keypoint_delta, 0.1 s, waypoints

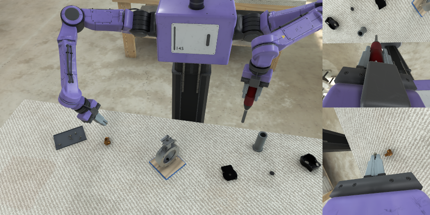R -287 878 768, 46 88 9, -37 29 -88, 3. L 324 677 717, 1 100 1, -92 0 40, 35. Camera 1008, -2 72 70, 100 3 0

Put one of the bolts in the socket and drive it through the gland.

R554488491533476502542474508 L436465509506499493489500504
